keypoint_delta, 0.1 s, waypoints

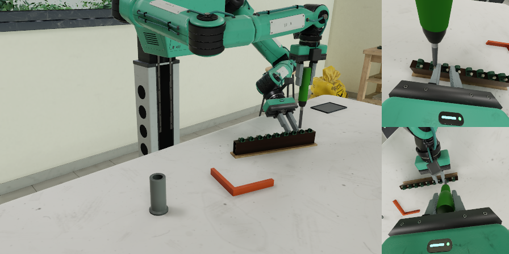R 379 268 1105, -1 100 0, 94 0 33, 34. L 352 435 1097, 27 57 -77, -94 0 -33, 23. Base. Camera 500, 0 36 93, 100 0 0

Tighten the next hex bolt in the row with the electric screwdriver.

R499500504510500502492500497 L500502499499502502500502502 B500500501
